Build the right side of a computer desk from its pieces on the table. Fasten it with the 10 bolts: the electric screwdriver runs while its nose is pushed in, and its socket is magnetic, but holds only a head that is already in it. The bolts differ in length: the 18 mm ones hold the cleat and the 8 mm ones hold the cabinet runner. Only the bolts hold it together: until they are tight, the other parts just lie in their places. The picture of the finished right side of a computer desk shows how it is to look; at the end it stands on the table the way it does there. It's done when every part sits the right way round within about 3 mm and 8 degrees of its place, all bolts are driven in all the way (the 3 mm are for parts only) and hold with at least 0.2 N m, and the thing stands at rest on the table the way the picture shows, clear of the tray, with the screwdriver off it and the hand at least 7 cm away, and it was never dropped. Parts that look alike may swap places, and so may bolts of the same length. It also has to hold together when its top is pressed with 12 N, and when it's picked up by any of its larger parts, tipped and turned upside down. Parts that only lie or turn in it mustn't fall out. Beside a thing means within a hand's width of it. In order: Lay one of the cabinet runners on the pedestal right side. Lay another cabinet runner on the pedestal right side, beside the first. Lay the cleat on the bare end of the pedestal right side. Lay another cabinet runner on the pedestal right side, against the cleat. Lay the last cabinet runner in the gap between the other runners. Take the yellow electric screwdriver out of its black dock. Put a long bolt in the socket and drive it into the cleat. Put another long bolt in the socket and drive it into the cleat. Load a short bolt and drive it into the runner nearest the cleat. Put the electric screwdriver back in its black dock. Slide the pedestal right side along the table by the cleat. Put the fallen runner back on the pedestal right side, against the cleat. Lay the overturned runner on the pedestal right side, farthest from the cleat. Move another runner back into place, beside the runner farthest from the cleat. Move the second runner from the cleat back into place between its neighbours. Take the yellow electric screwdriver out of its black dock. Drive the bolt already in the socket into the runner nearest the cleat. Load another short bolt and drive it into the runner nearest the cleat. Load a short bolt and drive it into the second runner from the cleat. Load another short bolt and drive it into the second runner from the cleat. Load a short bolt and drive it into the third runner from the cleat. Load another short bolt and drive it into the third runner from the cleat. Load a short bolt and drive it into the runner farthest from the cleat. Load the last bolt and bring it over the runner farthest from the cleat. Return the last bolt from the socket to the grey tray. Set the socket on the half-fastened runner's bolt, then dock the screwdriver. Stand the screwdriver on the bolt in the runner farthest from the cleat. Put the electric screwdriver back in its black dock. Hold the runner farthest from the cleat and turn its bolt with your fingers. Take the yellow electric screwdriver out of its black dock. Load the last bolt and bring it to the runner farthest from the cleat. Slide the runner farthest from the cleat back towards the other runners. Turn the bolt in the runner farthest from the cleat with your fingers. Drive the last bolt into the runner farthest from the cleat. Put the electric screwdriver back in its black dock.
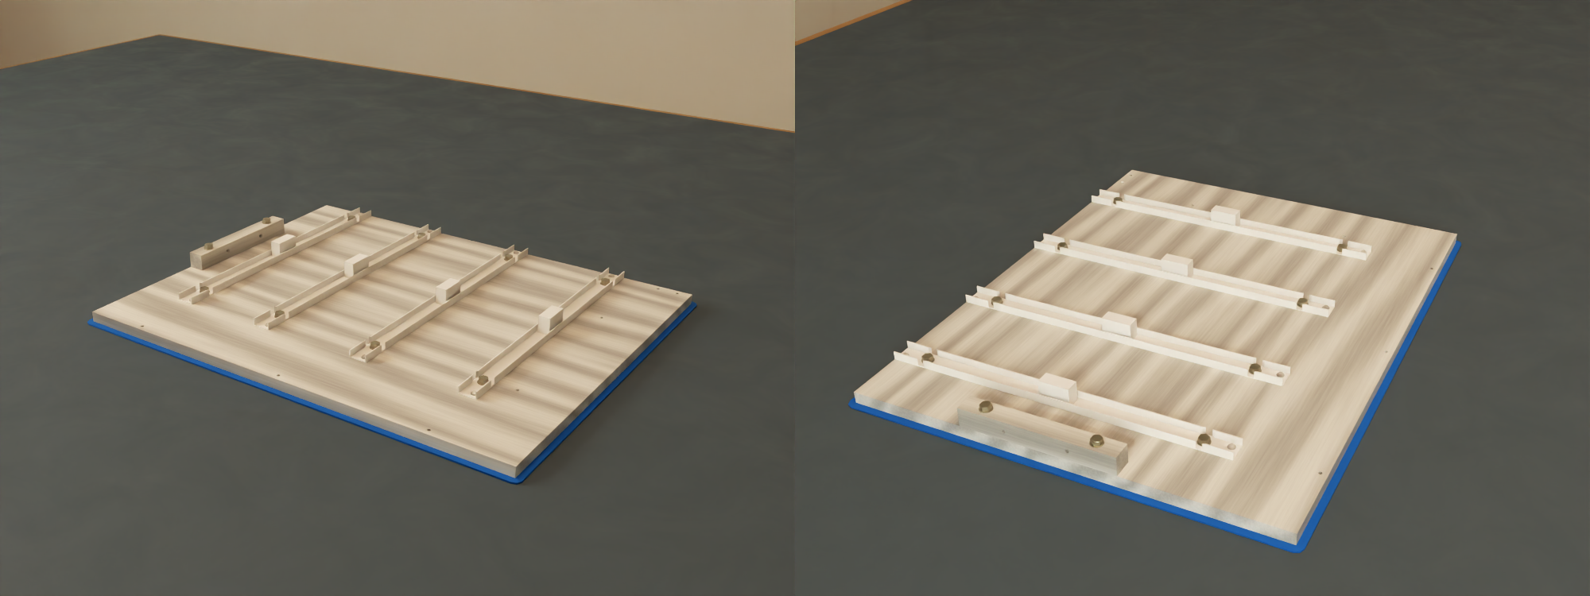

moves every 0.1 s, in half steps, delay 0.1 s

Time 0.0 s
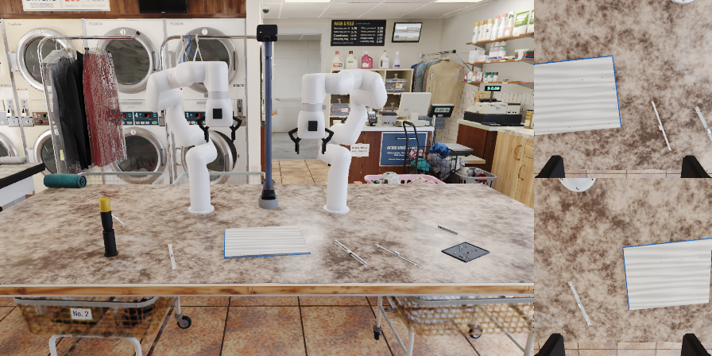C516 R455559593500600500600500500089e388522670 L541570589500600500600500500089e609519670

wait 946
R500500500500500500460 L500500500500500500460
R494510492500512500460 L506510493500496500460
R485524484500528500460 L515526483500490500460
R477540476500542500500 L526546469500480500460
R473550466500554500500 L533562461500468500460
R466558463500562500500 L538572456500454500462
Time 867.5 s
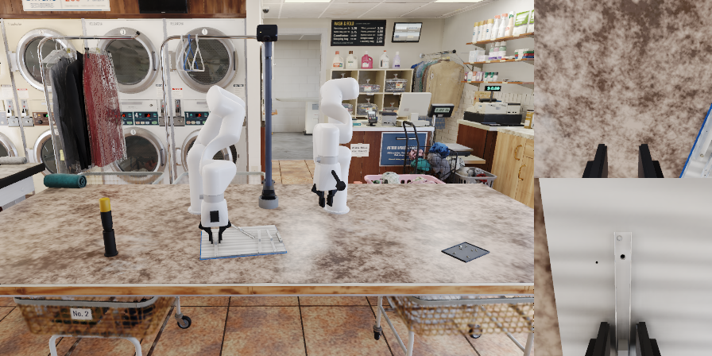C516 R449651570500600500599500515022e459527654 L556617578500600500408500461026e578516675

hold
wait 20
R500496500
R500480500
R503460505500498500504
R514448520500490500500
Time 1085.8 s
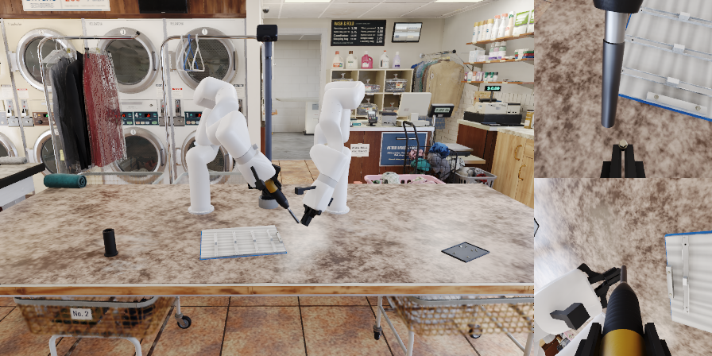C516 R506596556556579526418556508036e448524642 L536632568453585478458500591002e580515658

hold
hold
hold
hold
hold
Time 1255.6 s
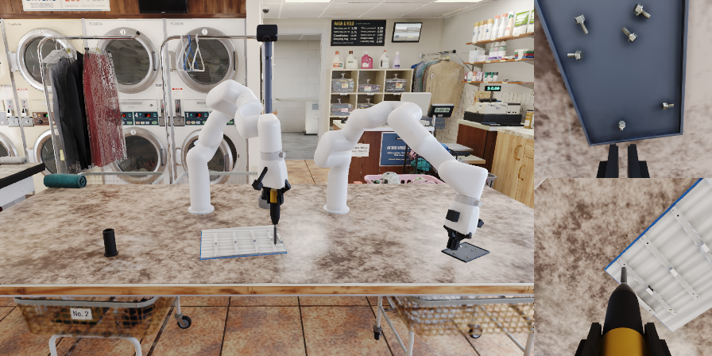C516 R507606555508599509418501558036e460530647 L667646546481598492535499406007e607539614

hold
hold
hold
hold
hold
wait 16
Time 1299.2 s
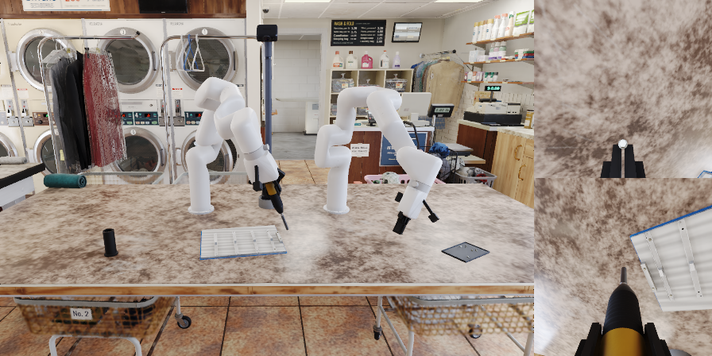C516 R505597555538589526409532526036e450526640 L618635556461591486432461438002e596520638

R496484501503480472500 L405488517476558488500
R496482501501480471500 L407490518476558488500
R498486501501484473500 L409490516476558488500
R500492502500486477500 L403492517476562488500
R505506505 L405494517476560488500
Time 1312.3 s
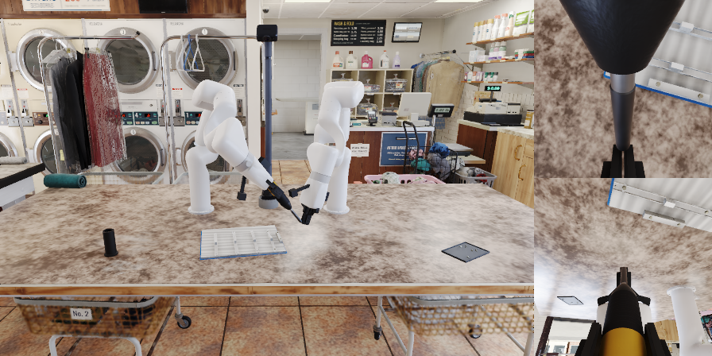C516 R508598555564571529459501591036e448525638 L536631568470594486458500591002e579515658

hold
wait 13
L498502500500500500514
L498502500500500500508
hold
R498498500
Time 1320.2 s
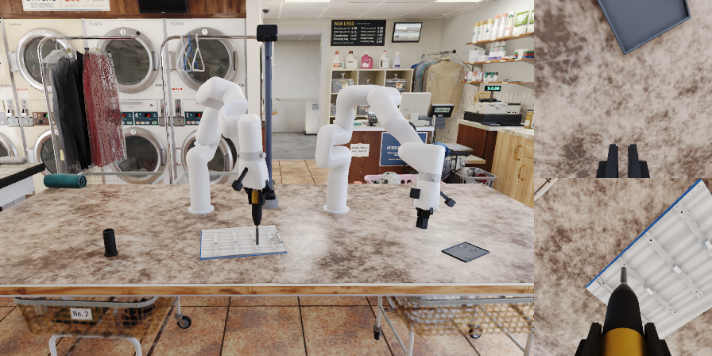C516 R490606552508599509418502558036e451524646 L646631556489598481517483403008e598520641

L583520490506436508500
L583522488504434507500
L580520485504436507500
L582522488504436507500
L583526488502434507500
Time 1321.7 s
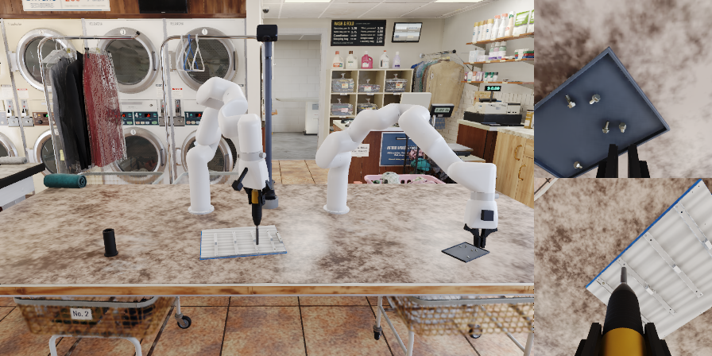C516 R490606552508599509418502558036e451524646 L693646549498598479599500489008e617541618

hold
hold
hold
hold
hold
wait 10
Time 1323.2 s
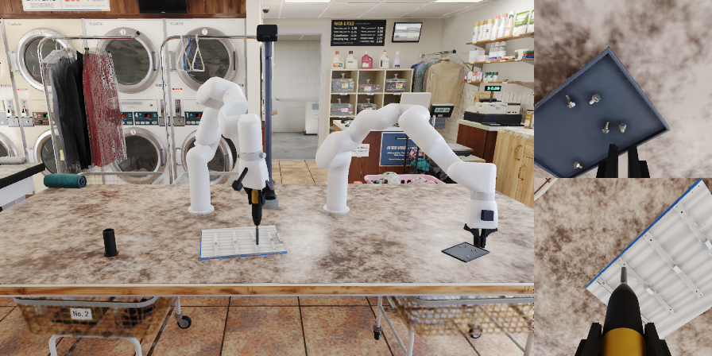C516 R490606552508599509418502558036e451524646 L693646549498598479599500489008e617541618

hold
hold
hold
hold
hold
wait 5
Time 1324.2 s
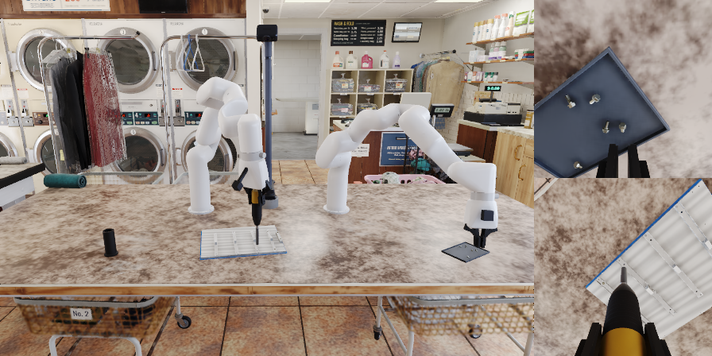C516 R490606552508599509418502558036e451524646 L693646549498598479599500489008e617541618

hold
hold
hold
hold
hold
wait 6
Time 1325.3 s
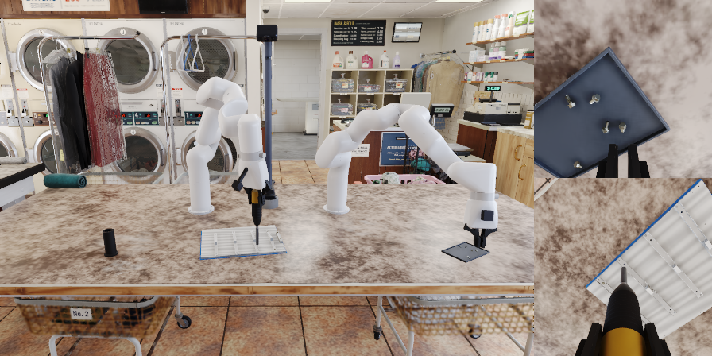C516 R490606552508599509418502558036e451524646 L693646549498598479599500489008e617541618

hold
hold
hold
hold
hold
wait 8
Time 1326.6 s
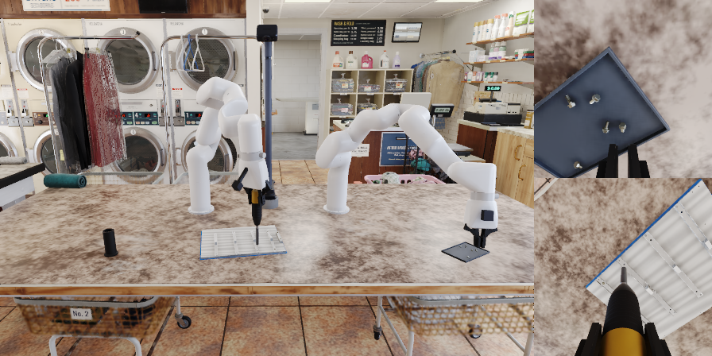C516 R490606552508599509418502558036e451524646 L693646549498598479599500489008e617541618

hold
hold
hold
hold
hold
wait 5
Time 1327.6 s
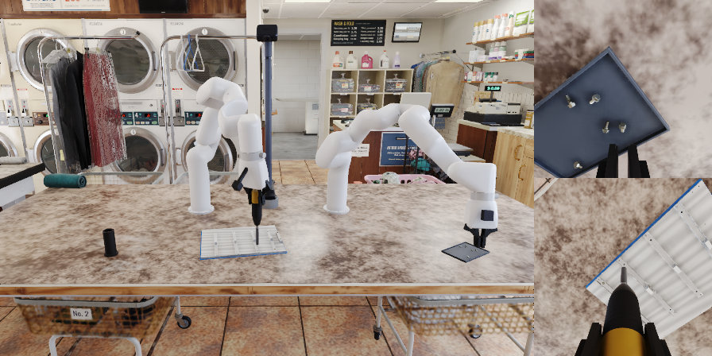C516 R490606552508599509418502558036e451524646 L693646549498598479599500489008e617541618

hold
hold
hold
hold
hold
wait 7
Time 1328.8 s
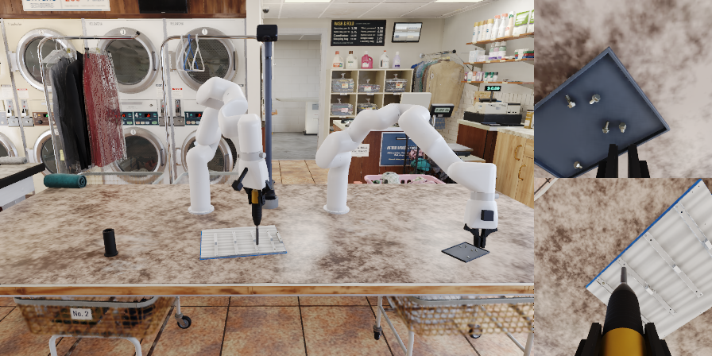C516 R490606552508599509418502558036e451524646 L693646549498598479599500489008e617541618

hold
hold
hold
hold
hold
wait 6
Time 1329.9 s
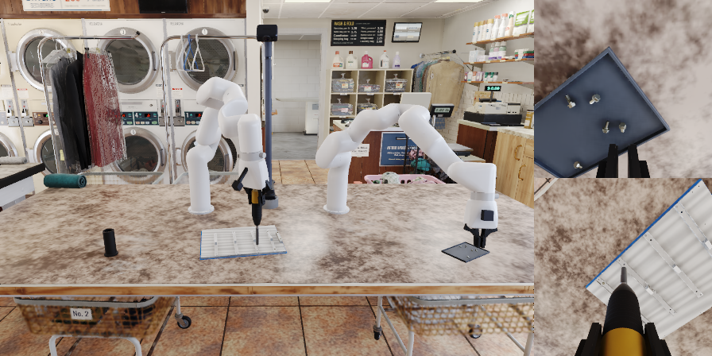C516 R490606552508599509418502558036e451524646 L693646549498598479599500489008e617541618

R500502500
R498506500
R498510500
R499508498
R500508498
R500508498
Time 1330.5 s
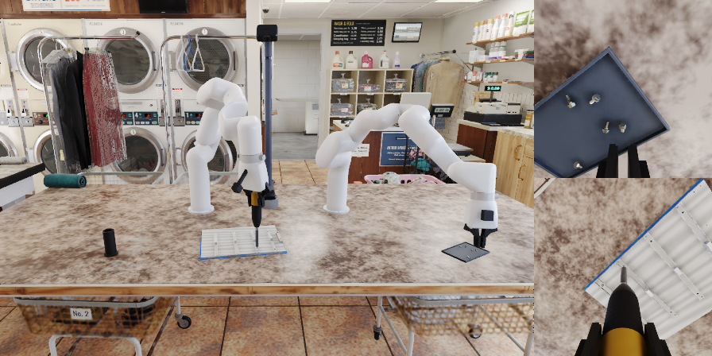C516 R490608552508599509418501558036e451525646 L693646549498598479599500489008e617541618

R500506500
R500504500
R500502500
R500502500
R500500500
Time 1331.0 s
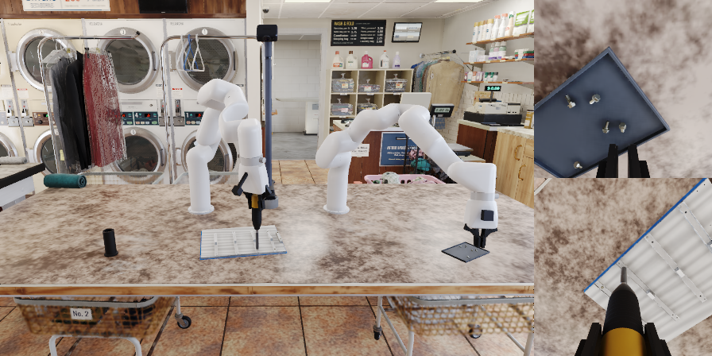C516 R490610552508599509418502558036e452525646 L693646549498598479599500489008e617541618

R500500500
hold
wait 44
R500500500
hold
R500502500
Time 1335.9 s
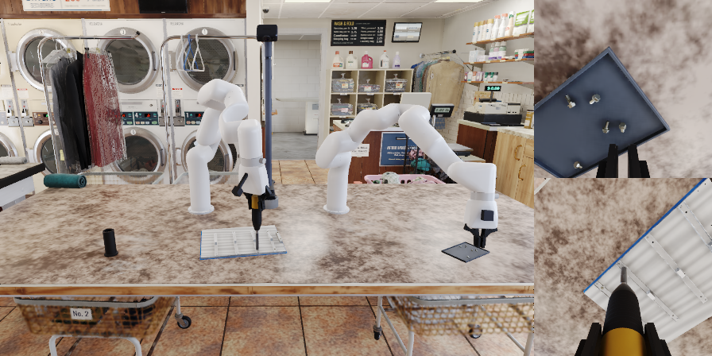C516 R490610552508599509418502558036e452525646 L693646549498598479599500489008e617541618

R500500498
hold
R502498500
R501498502
R499498504
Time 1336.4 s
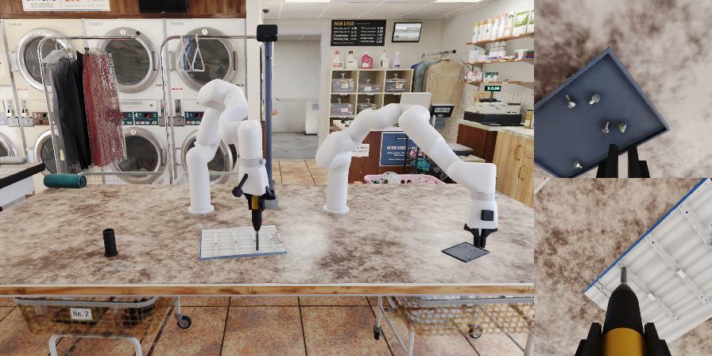C516 R490611552508599509418501558036e452525645 L693646549498598479599500489008e617541618

hold
R496498499
hold
hold
R502500499
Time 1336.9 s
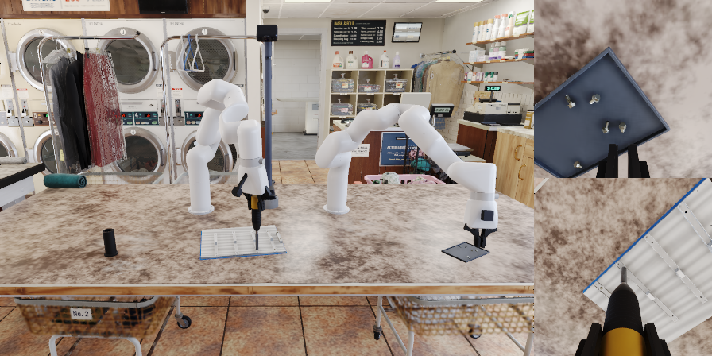C516 R490611552508599509418502558036e452525646 L693646549498598479599500489008e617541618

hold
hold
hold
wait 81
L500502500
L500510498
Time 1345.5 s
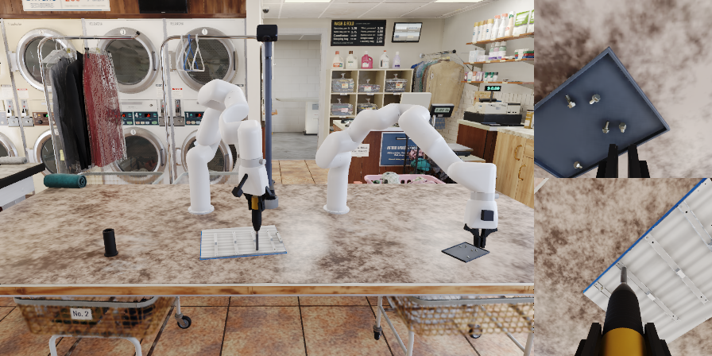C516 R490611552508599509418501558036e452525645 L693646549498598479599500489008e617541618

L500516498500498500500
L499518498
L500514498
L498512500
L500508500
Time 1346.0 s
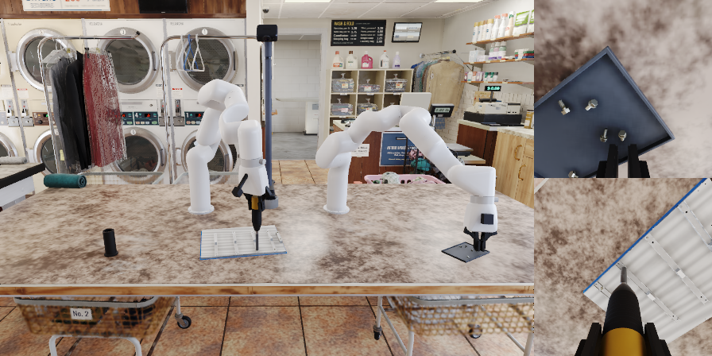C516 R490611552508599509418501558036e452525645 L693650549498598479599500490008e618543616

L500506500
L500508500
hold
L500502500
hold
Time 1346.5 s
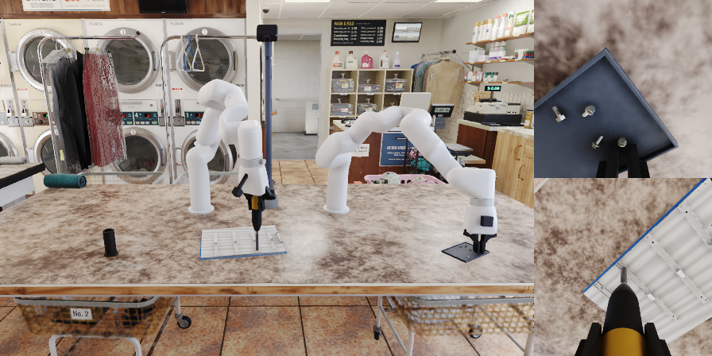C516 R490611552508599509418501558036e452525645 L693651549498598479599500490008e618543616

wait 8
R500500500
R500502500
R500504500
R500506500
hold
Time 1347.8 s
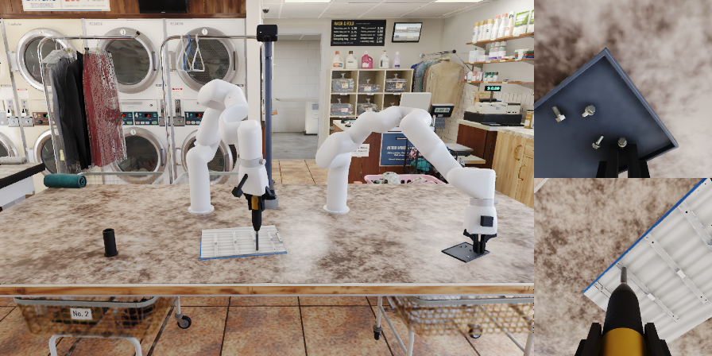C516 R490611552508599509418501558036e452525645 L693651549498598479599500490008e618543616

R500506500
R500508500
hold
hold
hold
hold
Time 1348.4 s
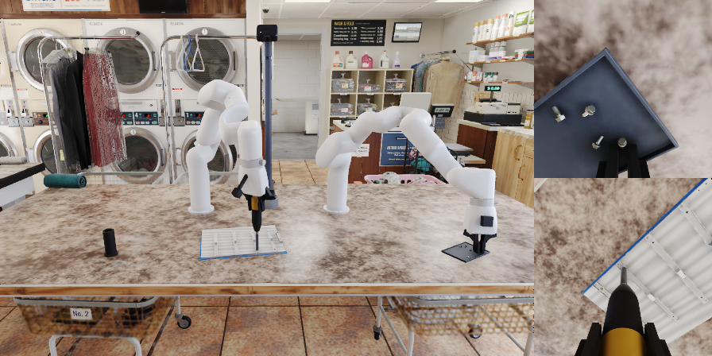C516 R490611552508599509418501558036e452525645 L693651549498598479599500490008e618543616

hold
R500508500
hold
R500508502
R501508502
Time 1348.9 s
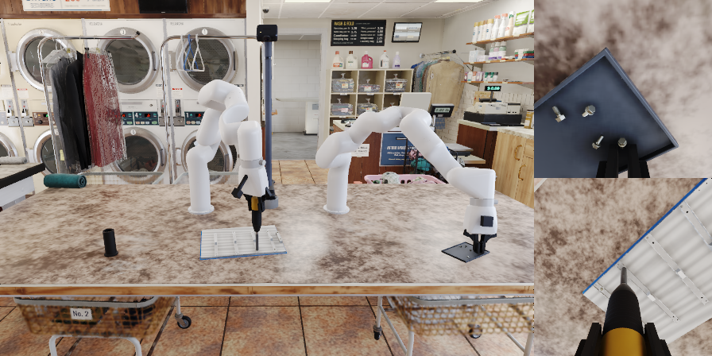C516 R490612552508599510418501558036e453525645 L693651549498598479599500490008e618543616

hold
hold
R500508502
hold
R500508502
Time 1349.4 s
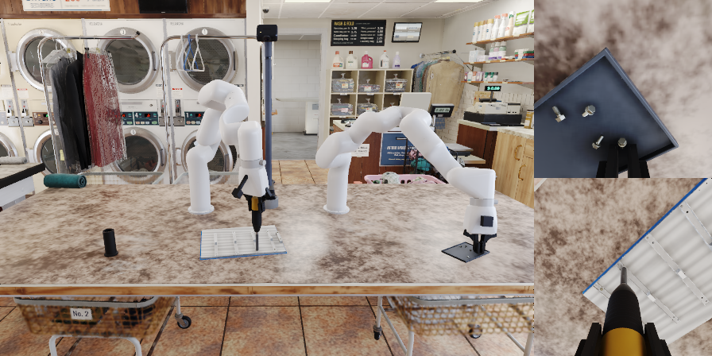C516 R490612552508599509418501558036e453525645 L693651549498598479599500490008e618543616

L500502500
R500510500
L500502500500498500495
hold
R501508502
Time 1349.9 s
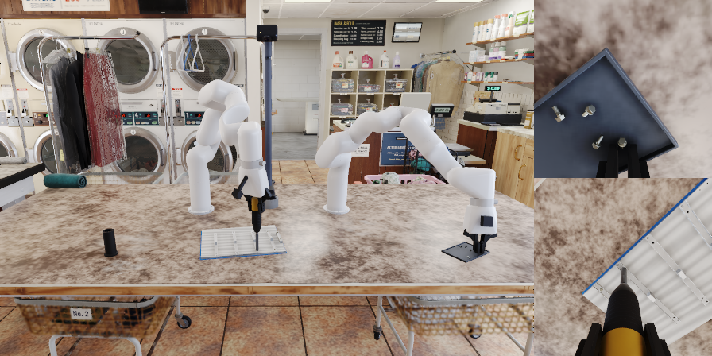C516 R490612552508599510418501558036e453526645 L693651549498598479600500490008e618543616

L500502500500500500495
L500496500
R500508502
L500502500
hold
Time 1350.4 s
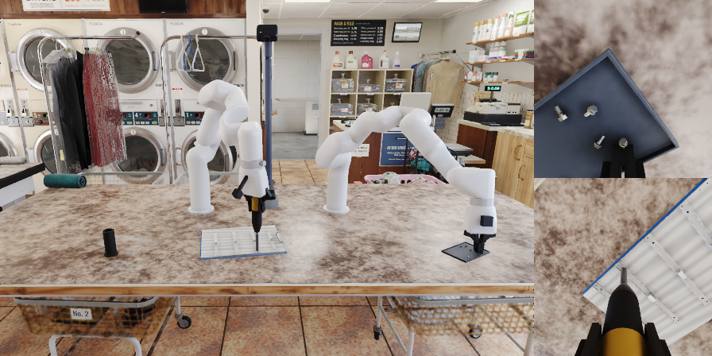C516 R490612552508599509418501558036e453526645 L693651549498598479600500490002e618543616

hold
hold
hold
hold
R500508502500500500500
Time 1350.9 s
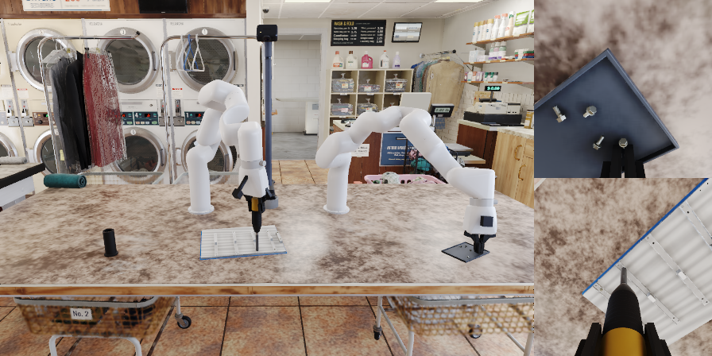C516 R490612552508599509418501558036e453526645 L693652549498598479600500490002e618543616

hold
hold
hold
hold
hold
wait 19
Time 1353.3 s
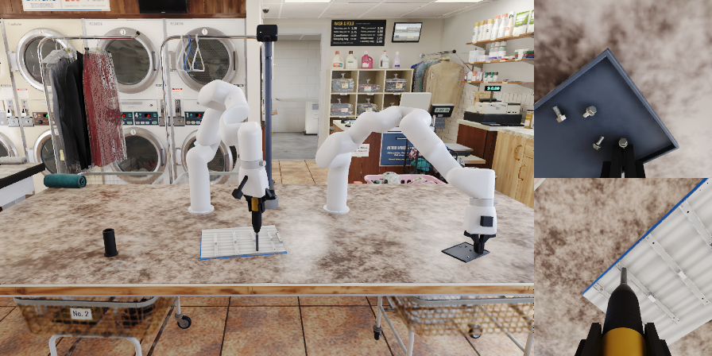C516 R490612552508599509418501558036e453526645 L693652549498598479600500490002e618543616

hold
hold
hold
hold
hold
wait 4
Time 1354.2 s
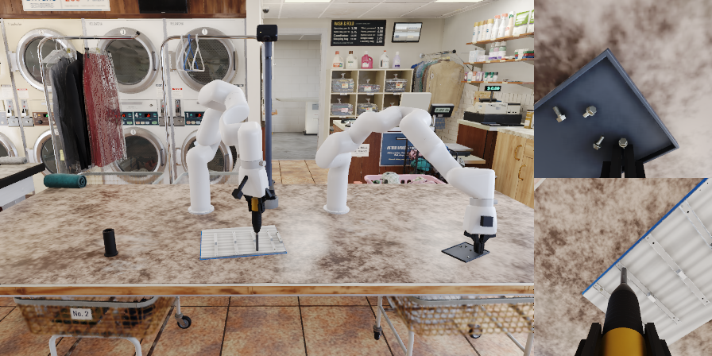C516 R490612552508599509418501558036e453526645 L693652549498598479600500490002e618543616

hold
hold
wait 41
R500504502 L500496500
R500494502 L498480500500502500500
R500482502 L494462499498508500500
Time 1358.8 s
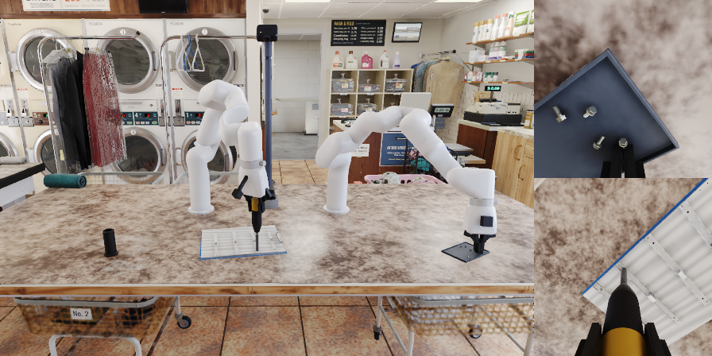C516 R490612552508599509418501558036e452525645 L692651549498598480600500490002e617542616

R500466502e496496507 L477460500497520497500
R500448500502498499500 L455474507499534498500
R508454500505488489500 L430484507497550495500
R514470501507480481500 L425480510495560495500
R517478504508478477500 L418484512495564495500
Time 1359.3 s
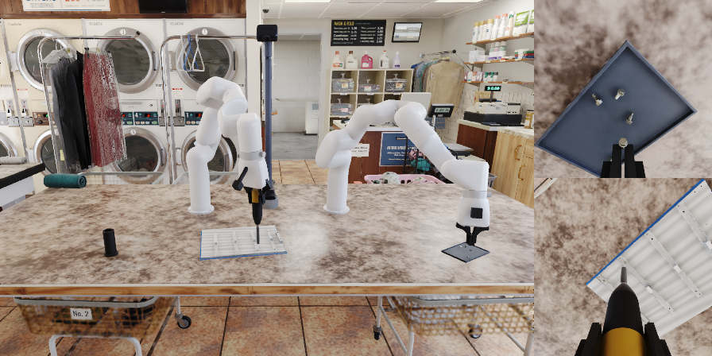C516 R491604553511599511416503554036e450524646 L683644550495597478594497465002e613535622

R521478505508478475500 L418486514495564495500
R517480504506476475500 L415484511493566494500
R517482504505476472500 L416486514491566494500
R517482504505476472500 L414488513491566496500
R518480502505478472500 L415486511489566495500
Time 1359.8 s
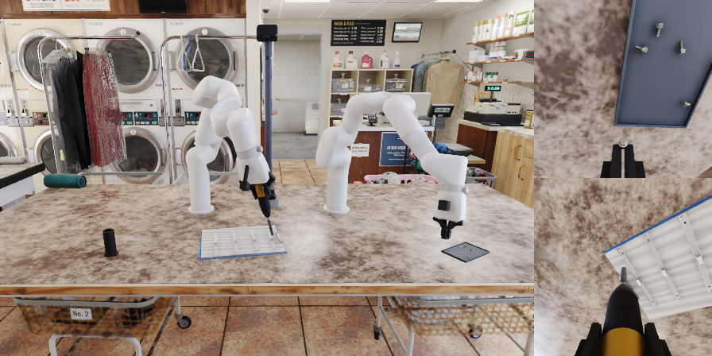C516 R496599554529593521409520536036e447524642 L661640554487597477556488418002e606526632

R518482502503478472500 L419486510489564495500
R517484504503478472500 L419490510487564495500
R517484504501480471500 L417490512487564495500
R517486504501480471500 L415490511485564494500
R516490504501482473500 L417490510483562494500
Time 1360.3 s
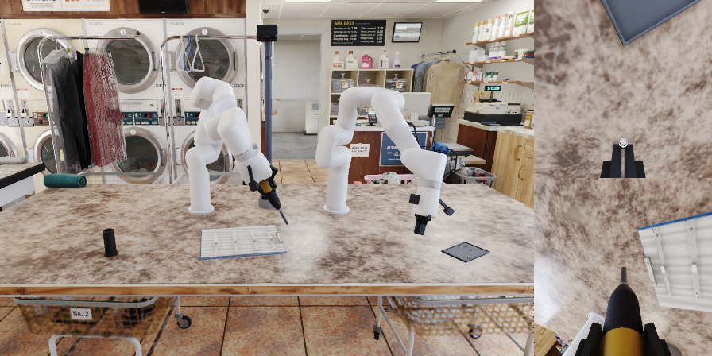C516 R501594555548581533412546516036e446525636 L635636557478595477492475404002e597519643

R515494506502486478500 L417492512483564494500
R513504505 L415492511483564494500
R513512505501498496500 L418494512481562493500
R509510504 L415494511479562493500
L415492511479562493500
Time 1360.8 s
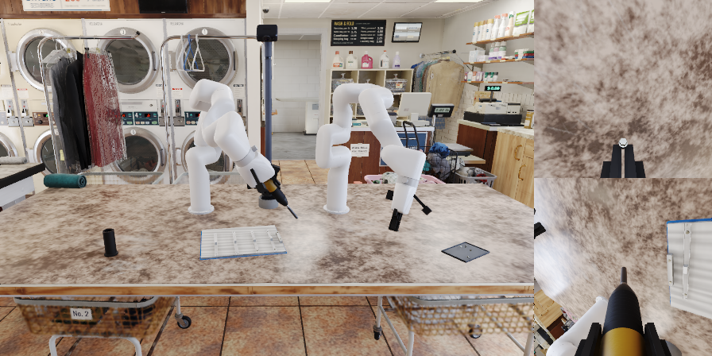C516 R505595556555575537418556509036e446526634 L615634560471593476443464426002e591517649

R498498500 L417494512479562495500
L417494512477560494500
L412496513475562494500
L413496511475562494500
L415496511475560494500
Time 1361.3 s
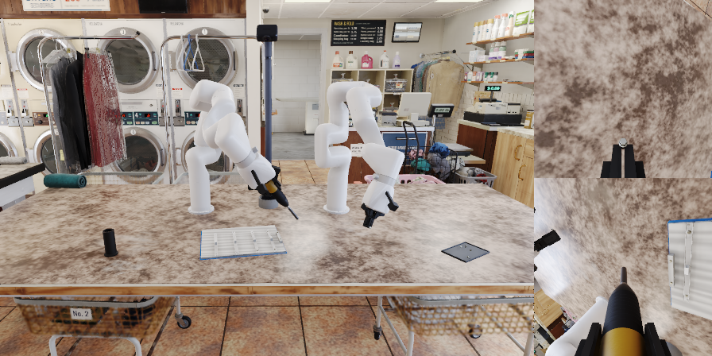C516 R505596557555574537418557509036e446526634 L591632563463590476411458480002e584515656

L419496510473558493500
L425498510473554493500
L430500509475548494500
L440500508479540495500
L448502510481536495500
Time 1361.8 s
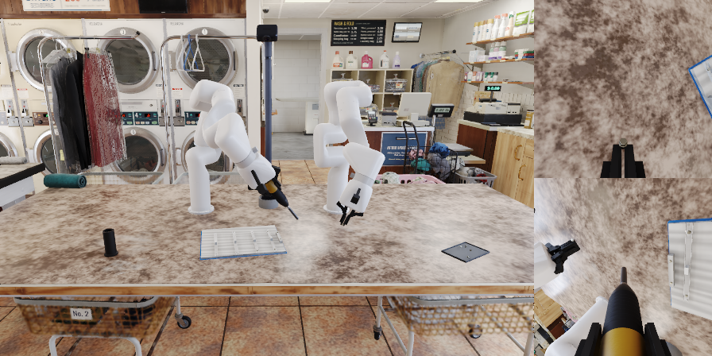C516 R505596557555574537418557509036e446526634 L570632566457587475413467537002e581515661

L438498507477542494500
L427500511473550493500
L421502511468554494500
L417504512467554494500
L424502506473544493500
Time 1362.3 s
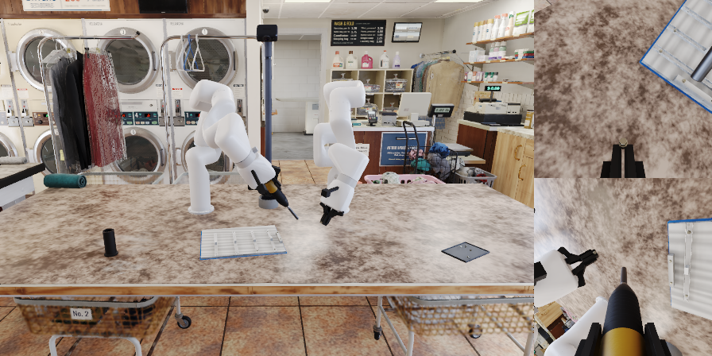C516 R505596557555574537418557509036e446526634 L552632569451583475437485576002e580515662

L432502499481534495500
L450500494488518497500
L469498490
L485498494
hold
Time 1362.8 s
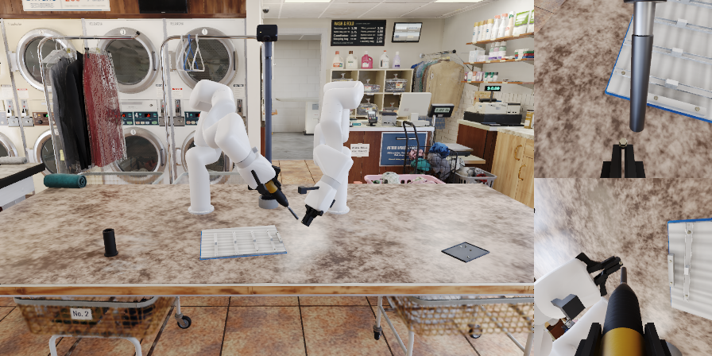C516 R505596557555574537418557509036e446526634 L536632569448582475458500591002e579515658

L500500500500500502500
hold
hold
hold
hold
hold
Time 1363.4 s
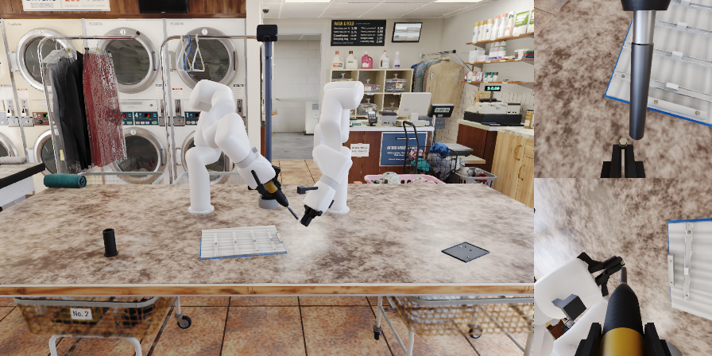C516 R505596557555574537418557509036e446526634 L535632568447581475458500591002e579515657

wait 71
R501500494
R505504489
R507506489
R506504493
R503504495 L500498500
R504506499
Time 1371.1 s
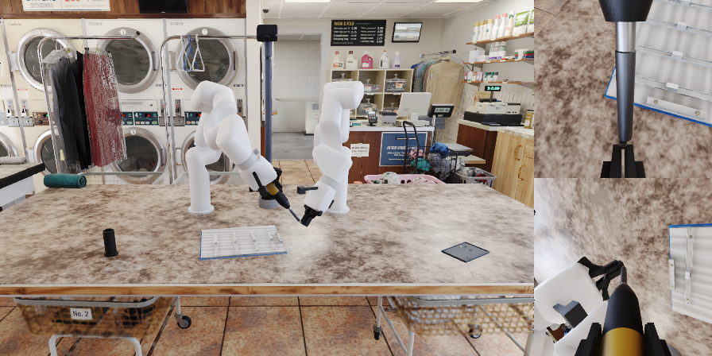C516 R506597555555574538418557509036e447528632 L535632568447581475458500591002e579515657

R504504501
R503502503
R505500503
R507498504 L499498498500502500500
R507498504
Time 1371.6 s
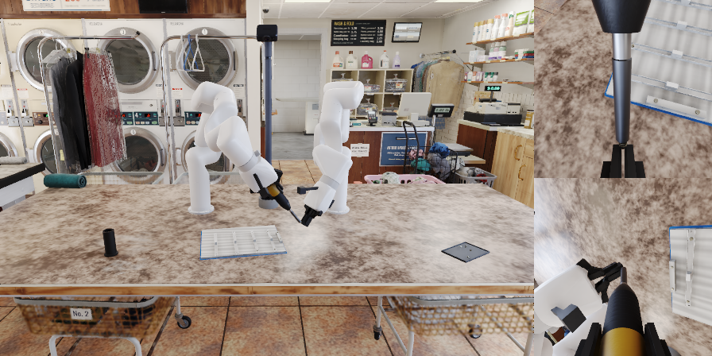C516 R507598555555574537418557509036e448528632 L536632568447581475457500591002e579515658

R507498504
R505500503506510501500
R505500503515522506500e507500506
R504502501521530507500
R503502503523530508500
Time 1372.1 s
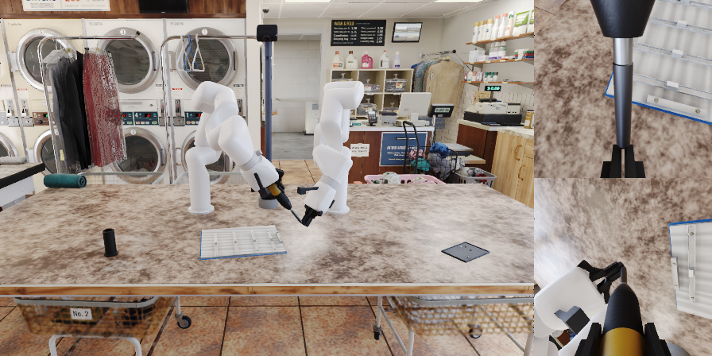C516 R508598555556574537417553518036e448528633 L536632568447581476458500591002e579515657

R501500502521530507500
R503500503521530507500
R504500501523530508500
R502502500523530508500
R502500500521530507500
